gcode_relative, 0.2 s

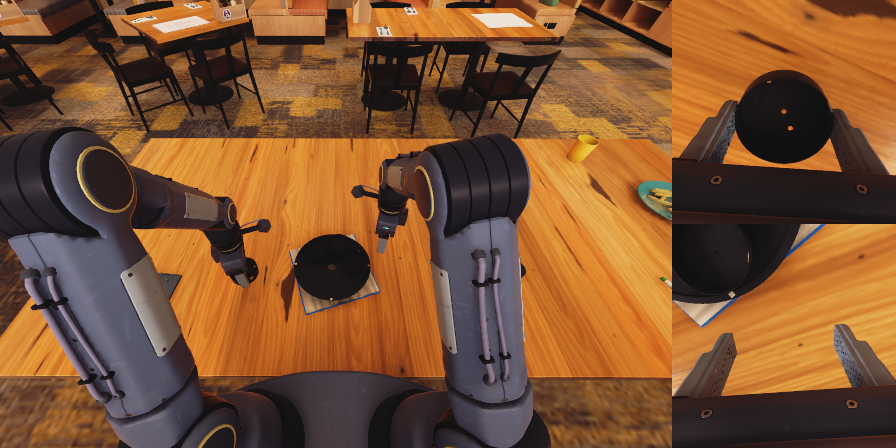R 514 -132 113, 1 1 -100, 96 -26 1, 80. L 421 246 90, 0 -1 -100, -95 -30 0, 73. Base. Head 0 50. Camera 50 1 729, 64 0 -77, 0 -100 0

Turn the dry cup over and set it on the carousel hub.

T1 G91 G1 X-7.4 Y-41.4 Z0.3 A0.1 B0.0 C0.5 S79.6
T2 G91 G1 X2.6 Y-27.3 Z0.0 A0.4 B0.1 C15.2 S62.9
